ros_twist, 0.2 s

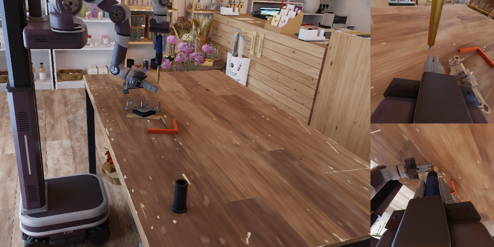R 489 -78 1071, 2 2 -100, 87 -50 0, 34. L 473 -80 857, 75 -56 -35, -60 -80 -2, 3. Base. Camera -26 -1707 1426, 35 84 -40, 93 -36 7

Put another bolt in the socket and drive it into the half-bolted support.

right_twist: {linear: {x: -0.127, y: -0.121, z: -0.058}, angular: {x: 0.00, y: 0.00, z: 0.00}}
right_gripper: {position: 0.024}
left_twist: {linear: {x: -0.011, y: -0.118, z: -0.119}, angular: {x: 0.46, y: 0.56, z: -0.52}}
left_gripper: {position: 0.007}
cmd_vel: {linear: {x: 0.000, y: 0.000}, angular: {z: 0.00}}
